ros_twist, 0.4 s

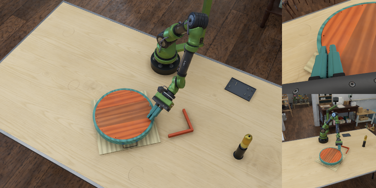R 377 -205 103, 46 -78 -42, -87 -50 0, 6. Camera 1132 -463 1468, -54 15 -83, 28 96 -1

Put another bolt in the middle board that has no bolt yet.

twist: {linear: {x: 0.001, y: -0.005, z: -0.009}, angular: {x: 0.00, y: 0.00, z: 0.00}}
gripper: {position: 0.000}
